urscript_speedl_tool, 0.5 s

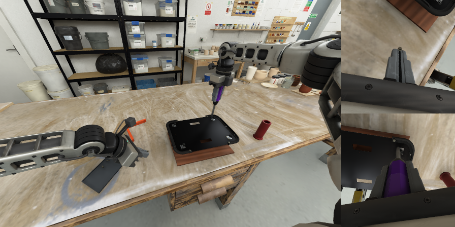R 229 270 521, -1 100 0, 82 0 58, 29. L -100 385 280, 46 79 39, 65 -1 -76, 2. Base. Head -20 35. Camera 483, 0 57 82, 100 0 0

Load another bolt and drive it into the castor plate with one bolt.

speedl(in_tool([0.000, 0.000, 0.000, 0.00, 0.00, 0.00]), a=5) # right
rq_move(254) # right
speedl(in_tool([0.008, 0.013, 0.000, -0.09, 0.04, 0.14]), a=5) # left
rq_move(254) # left
set_base([0.000, 0.000, 0.000])
set_head([0.00, 0.00])
